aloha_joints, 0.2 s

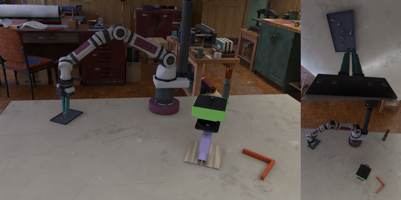R joints 74 55 70 -23 60 -45, 120 -514 62, -8 -10 -99, 65 75 -13, 6. Camera 1390 -289 674, -91 14 -40, 14 99 3
[1.293, 0.955, 1.223, -0.407, 1.046, -0.784, 0.07]

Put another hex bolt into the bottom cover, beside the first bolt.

[1.169, 0.876, 1.334, -0.469, 0.967, -0.774, 0.00]
